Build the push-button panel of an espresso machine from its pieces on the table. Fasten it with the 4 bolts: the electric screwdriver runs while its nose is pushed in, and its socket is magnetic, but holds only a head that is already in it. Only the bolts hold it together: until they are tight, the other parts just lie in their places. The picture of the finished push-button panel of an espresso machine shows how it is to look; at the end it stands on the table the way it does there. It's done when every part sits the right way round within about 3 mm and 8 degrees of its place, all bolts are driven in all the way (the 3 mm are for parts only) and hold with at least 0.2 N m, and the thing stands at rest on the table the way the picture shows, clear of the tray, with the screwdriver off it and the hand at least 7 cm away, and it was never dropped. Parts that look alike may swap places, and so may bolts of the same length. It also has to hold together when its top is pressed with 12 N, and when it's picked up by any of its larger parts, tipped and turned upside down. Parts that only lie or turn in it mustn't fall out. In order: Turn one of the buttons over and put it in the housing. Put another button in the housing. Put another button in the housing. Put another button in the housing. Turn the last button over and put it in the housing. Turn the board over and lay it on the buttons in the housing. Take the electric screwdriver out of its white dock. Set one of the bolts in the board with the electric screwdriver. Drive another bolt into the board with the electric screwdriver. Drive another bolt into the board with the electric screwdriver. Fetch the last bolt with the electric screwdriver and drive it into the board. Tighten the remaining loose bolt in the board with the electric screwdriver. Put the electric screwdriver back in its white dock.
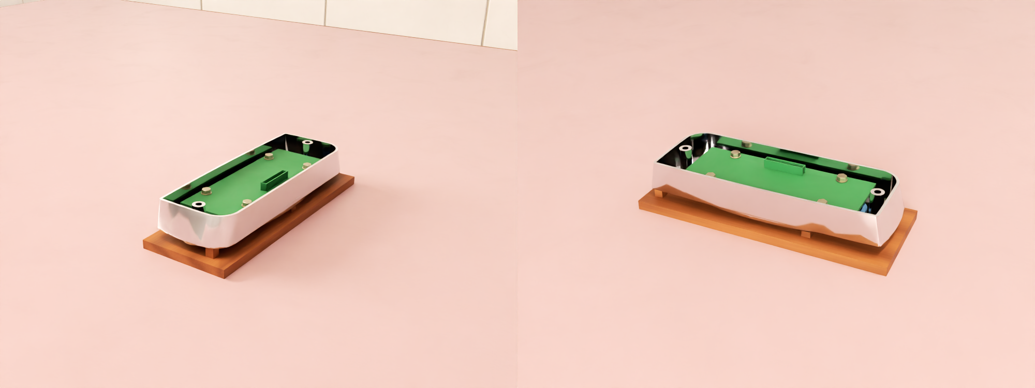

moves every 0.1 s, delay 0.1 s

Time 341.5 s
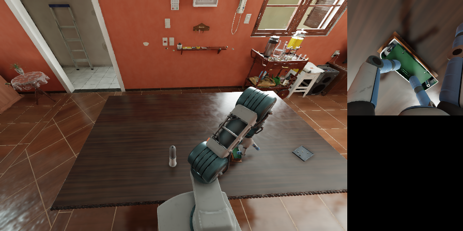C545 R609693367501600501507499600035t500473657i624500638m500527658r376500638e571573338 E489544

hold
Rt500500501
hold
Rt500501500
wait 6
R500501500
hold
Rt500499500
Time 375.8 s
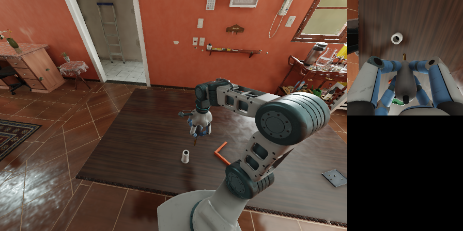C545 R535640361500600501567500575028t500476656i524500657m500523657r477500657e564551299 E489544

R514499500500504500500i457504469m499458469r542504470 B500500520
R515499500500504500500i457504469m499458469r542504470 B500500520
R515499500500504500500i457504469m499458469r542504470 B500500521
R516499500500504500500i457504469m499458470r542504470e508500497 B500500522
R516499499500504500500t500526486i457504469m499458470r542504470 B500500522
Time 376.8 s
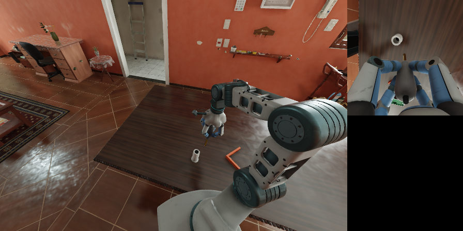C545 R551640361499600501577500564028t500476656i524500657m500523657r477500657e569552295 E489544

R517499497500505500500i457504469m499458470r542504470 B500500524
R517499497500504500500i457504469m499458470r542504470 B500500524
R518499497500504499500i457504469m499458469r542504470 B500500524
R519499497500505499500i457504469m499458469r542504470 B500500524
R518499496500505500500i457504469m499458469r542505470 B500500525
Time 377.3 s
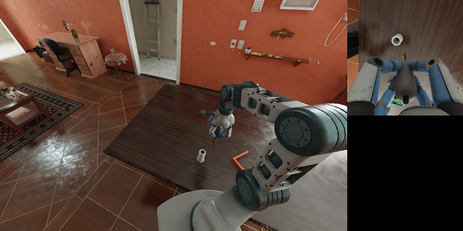C545 R560640359500600501582500557028t500476656i524500657m500523657r477500657e571552291 E489544

R518499495500505500500i457505469m499458470r542505470 B500500525
R518499495500505500500i457505469m499458470r542505470 B500500525
R519499495500505500500i457505469m499458469r542505469 B500500525
R519499494500505500500i457505469m499458469r542505470 B500500525
R518499494500505500500i457505469m499458469r542505469 B500500526
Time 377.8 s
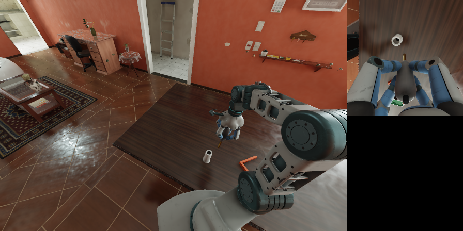C545 R571640356499600501587500549028t500476656i524500657m500523657r477500657e573551288 E489544

R518498494500506499500i457505469m499458470r542505470 B500500526
R518499494500505499500i457505469m499458470r542505470 B500500526
R519499493500505500500i457505469m499458469r542505469 B500500525
R519499492500505500500i457505469m499458469r542505469 B500500525
R518499491500505500500i457505469m499458469r542505469 B500500525
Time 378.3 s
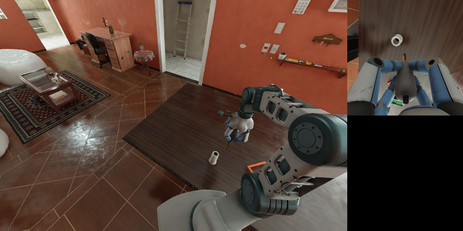C545 R581640353500600501592500540028t500476656i524500657m500523657r477500657e574551285 E489544

R517499492500505500500i457505469m499458470r542505470 B500500526
R518499492500506500500i457505469m499458470r542505470 B500500525
R518499491500506500500t500525486i457505469m499458469r542505469 B500500525
R517499490500505500500i457505469m499458469r542505469 B500500525
R516499491500505499500i457505469m499458469r542505469 B500500525
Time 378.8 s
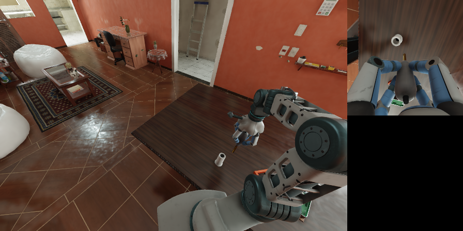C545 R590640348500600501595500532028t500476656i524500657m500523657r477500657e576551281 E489544

R516499491500505499500i457505469m499458469r542505469 B500500525
R517499490500505500500i457505468m499458469r542505469 B500500525
R517499489500505500500i457505468m499458469r542505469 B500500524
R516499489500505500500i457505468m499458469r542505469 B500500524
R515499490500505500500i457505469m499458469r542505469 B500500524
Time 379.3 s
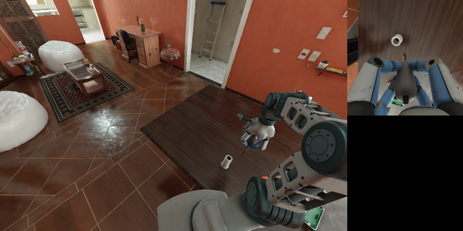C545 R599640343500600501597500523028t500476656i524500657m500523657r477500657e577551278 E489544

R515499490499505500500i457505468m499458469r542505469 B500500524
R515499489499505500500i457505468m499458469r542505469 B500500523
R515499489500505500500i457505468m499458469r542505469 B500500522
R514499488500505499500i457505468m499458469r542505469e504501492 B500500522
R513498489500504499500i457505468m499458469r542505469 B500500522
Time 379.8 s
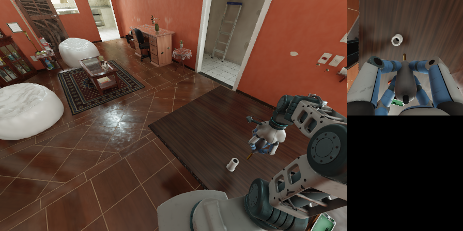C545 R607640338500600501599500514028t500476656i524500657m500523657r477500657e578551276 E489544

R513499489500504500500i457505468m499458469r542505469 B500500522
R513499489500504500500i457505468m499458469r542505469 B500500522
R512499489500505500500i457505468m499458469r542505469 B500500521
R512499489500505500500i457505468m498458469r542505469 B500500520
R512499488500504500500i457505468m498458469r542505469 B500500520
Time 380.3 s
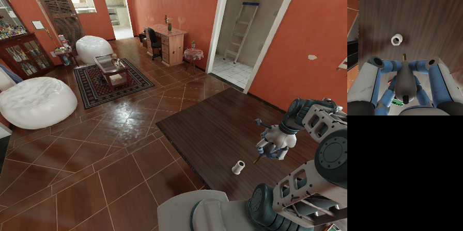C545 R613640332500600501600500506028t500476656i524500657m500523657r477500657e579551273 E489544

R512499488500504500500i457505468m498458469r542505469 B500500520
R510499489500504500500i457505468m498458469r542505469 B500500519
R510499489500504500500i457505468m498458469r542505469 B500500518
R510499489500504500500i457505468m498458469r542505469 B500500518
R509499489500504500500i457505468m498458469r542505469 B500500517
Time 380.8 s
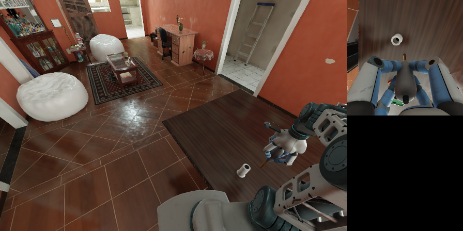C545 R620640326500600501600500498028t500476656i524500657m500523657r477500657e579551270 E489544

R508499490500504500500i457505468m498458469r542505469 B500500516
R509499490500504499500i457505468m498458469r542505469 B500500516
R509499490500503499500i457505468m498458469r542505469 B500500516
R507499490500503500500i457505468m498458469r542505469 B500500515
R507499490500503500500i457505468m498458469r542505469 B500500514
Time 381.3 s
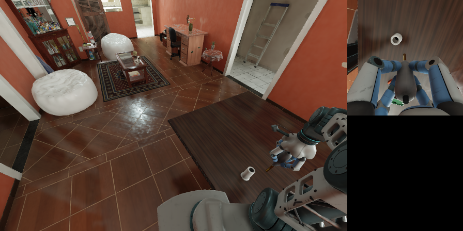C545 R624640320501600501600499492028t500476656i524500657m500523657r477500657e579551268 E489544

R507499491500503500500i457505468m498458469r542505469 B500500514
R507499491500503500500i457506468m498458469r542506469 B500500513
R506499492499503500500i457506468m498458469r542506469 B500500512
R506499492500503500500t500525487i457506469m498458470r542506469 B500500511
R505499492500502500500i457506469m498458470r542506469 B500500511
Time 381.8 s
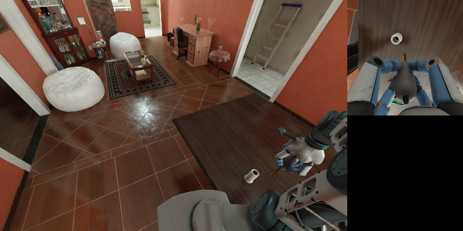C545 R628640316500600500599500486028t500476656i524500657m500523657r477500657e579551267 E489544

R505499492500502500500i457506469m498458469r542506469 B500500510
R504499493500502500500i457506469m498458469r542506469 B500500510
R504499494500502500500i457506469m498458469r542506469 B500500509
R504499494500502500500i457506468m498458469r542506469 B500500508
R504499494500502500500i457506468m498458469r542506469 B500500507
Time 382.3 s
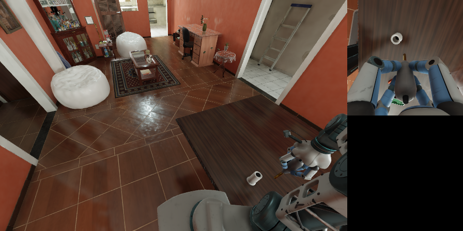C545 R630640312500600501598500482028t500476657i524500657m500523657r477500657e580551265 E489544

R504499494500502500500i457506468m498458469r542506469 B500500506
R503498495i457506468m498458469r542506469 B500500506
R502498496500501500500i457506468m498458469r542506469 B500500505
R502499497500501500500i457506468m498458469r542506469 B500500504
R502499496500501500500i457506469m498458470r542506469 B500500503
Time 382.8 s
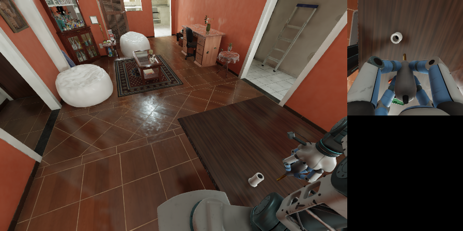C545 R632640309500600501598500480028t500476657i524500657m500523657r477500657e580551265 E489544

R502499497500501500500i457506469m498458470r542506469 B500500503
R501499498i457506469m498458469r542506469
R501499498500501500500i457506469m498458469r542506469 B500500501
Rt500524487i457506469m498458469r542506469
R500499498i457506469m498458470r542506469
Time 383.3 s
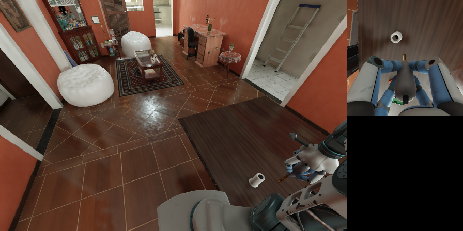C545 R633640308500600501598500478028t500476657i524500657m500523657r477500657e580551264 E489544

Ri457506468m498458469r542506469
Ri457506469m498458469r542506469
R500499500i457506469m498458469r542506469
Ri457506469m498458469r542506469
Ri457506468m498458469r542506469
Ri457506468m498458469r542506469
Ri457506468m498458469r542506469
Ri457506468m498458469r542506469
Ri457506468m498458469r542506469
Ri457506468m498458469r542506469 B499500500
Ri457506468m498458469r542506469 B495500500
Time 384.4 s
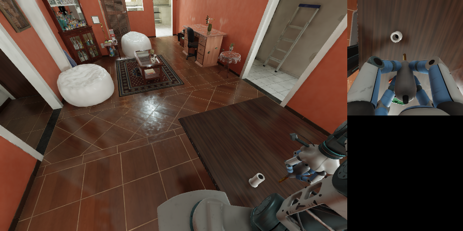C545 R633640307500600501598500478028t500476657i524500657m500523657r477500657e580551264 E489544

Ri457506468m498458469r542506469 B488500500
Ri457506468m498458469r542506469 B481500500
Ri457506468m498458469r542506469 B473500500
Ri457506468m498458469r542506469 B466500500
Ri457506468m498458469r542506469 B459500500
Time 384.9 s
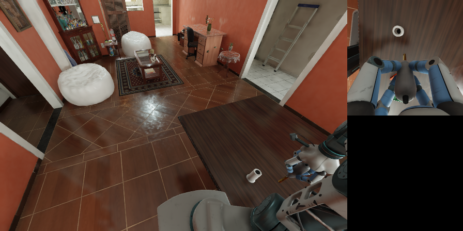C545 R633640307500600501598500478028t500476657i524500657m500523657r477500657e580551264 E489544

Ri457506468m498458469r542506469 B453500500
Ri457506468m498458469r542506469 B448500500
Ri457506468m498458469r542506469 B443500501
Ri457506468m498458469r542506469 B438500501
Ri457506468m498458469r542506469 B435500500
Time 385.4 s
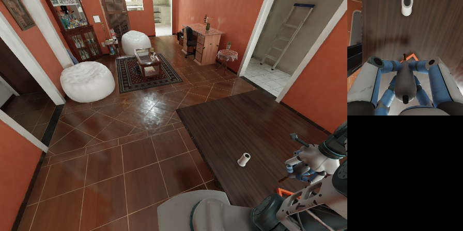C545 R633640307500600501598500478028t500476657i524500657m500523657r477500657e580551264 E489544

Ri457506468m498458469r542506469 B432500500
Ri457506468m498458469r542506469 B430500500
Ri457506468m498458469r542506469 B429500500
Ri457506468m498458469r542506469 B428500500
Ri457506468m498458469r542506469 B428500500
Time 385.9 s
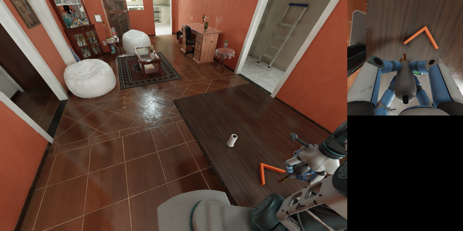C545 R633640307500600501598500478028t500476657i524500657m500523657r477500657e580551260 E489544

Ri457506469m498458470r542506469 B430500500
Ri457506469m498458470r542506469 B432500500
Ri457507468m498458469r542507468 B435500501
Ri457507468m498458469r542507469 B438500501
Ri457507468m498458469r542507469 B443500500
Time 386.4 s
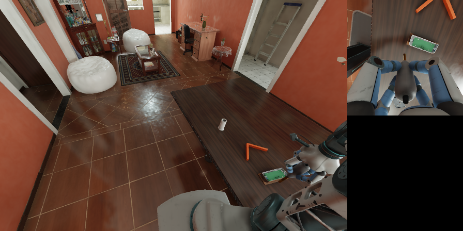C545 R633640308500600501598500478028t500476657i524500657m500523657r477500657e580551264 E489544

Ri457507468m498458469r542507469 B448500500
Ri457507468m498458469r542507469 B453500500
Ri457507468m498458469r542507469 B459500500
Ri457507468m498458469r542507469 B466500500
Ri457507468m498458469r542507469 B473500500
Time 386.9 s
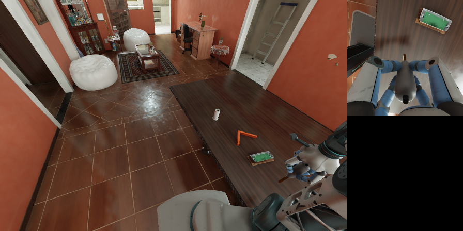C545 R633640308500600501598500478028t500476657i524500657m500523657r477500657e580551265 E489544

Ri457507468m498458469r542507469 B480500500
Ri457507468m498458469r542507469 B488500500
Ri457507468m498458469r542507469 B495500500
R501499500i457507468m498459469r542507469 B499500494
R503499495500502500500i457507468m498459469r542507469 B500500483
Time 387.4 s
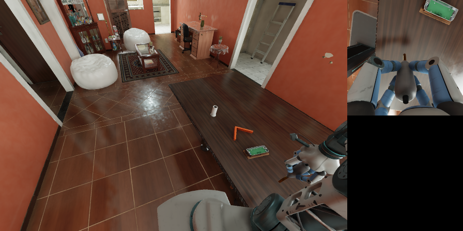C545 R633640308500600501598500478028t500476657i524500657m500523657r477500657e580551264 E489544

R507499487500504500500i457507468m498458469r542507469 B500500468
R509499482500505500500i457507468m498459470r542507469 B500500456
R510499481500505500500i457507468m498459470r542507469 B501500446
R508499483500505500500i457507468m498459470r542507469 B501500438
R507499485500505500500i457507468m498459470r542507469 B500500431
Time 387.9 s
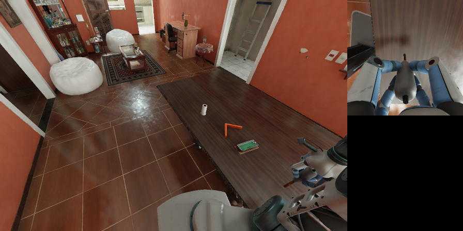C545 R637640301500600501596500472028t500476657i524500657m500523657r477500657e580551262 E489544

R506499487500504500500i457507468m498459470r542507469 B500500427
R504499490500503500500i457507468m498459470r542507469 B500500424
R502499494i457507468m498459470r542507468 B500500423
R501498496500501499500i457507468m498459470r542507469 B500500425
R500498499i457507468m498459470r542507469 B500500429
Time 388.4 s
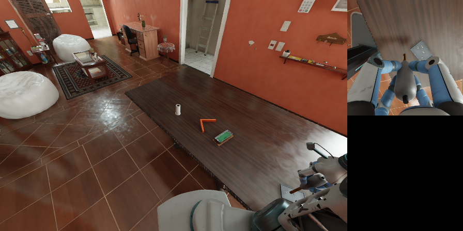C545 R639640295500600501594500466028t500476657i524500657m500523657r477500657e580551261 E489544

R498499504500499500500i457507468m498459470r542507469 B500500435
R497499507500498500500i457507468m498459470r542507469 B500500442
R496499510500497500500i457507468m498459470r542507469 B500500452
R493499513500496500500i457507468m498459470r542507469 B500500464
R491499517500495500500i457507468m498459470r542507469 B500500476
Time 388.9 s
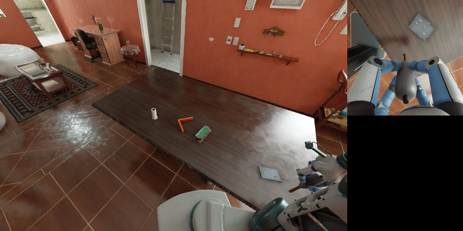C545 R639640297500600501595500468028t500476657i524500657m500523657r477500657e580551261 E489544

R491499519500495500500i457507468m498459470r542507469 B500500488
R490499519500495500500t500523488i457507468m498459470r542507469
R491499516500495500500i457507468m498459470r542507469
R494499511500496500500i457507468m498459470r542507469
R496499505i457507468m498459470r542507469
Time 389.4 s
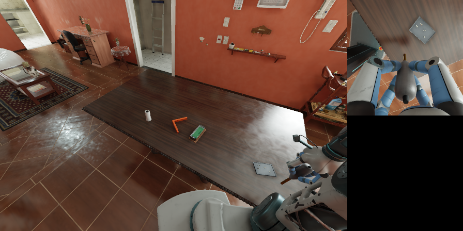C545 R634640306500600501597500476028t500476657i524500657m500523657r477500657e579551264 E489544

R498499502i457507468m498459470r542507469
Ri457507468m498459470r542507469
Ri457507468m498459470r542507469
Ri457507468m498459470r542507469
R500499499i457507468m498459470r542507469
Ri457507468m498459470r542507469
R500499500i457507468m498459470r542507469
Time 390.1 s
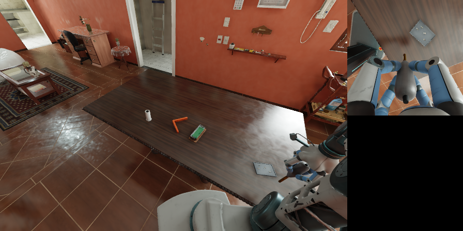C545 R633640307500600501598500478028t500476657i524500657m500523657r477500657e579551265 E489544

Ri457507468m498459470r542507469 E497501
Ri457507468m498459470r542507469 E479505
Ri457507468m498459470r542507469 E448512
Ri457507468m498459470r542507469 E415520
Ri457507468m498459470r542507469 E392525
Ri457507468m498459470r542507469 E388526
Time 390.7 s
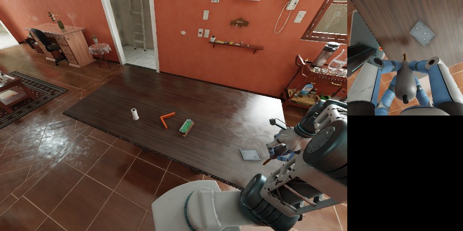C547 R617639330500600501600500496028t500476657i524500657m500523657r477500657e572550278 E479547

Ri457507468m498459470r542507469 E404523
Ri457507468m498459470r542507469 E436515
Ri457507468m498459470r542508469
Ri457507468m498459470r542508469
Ri457507468m498459470r542508469
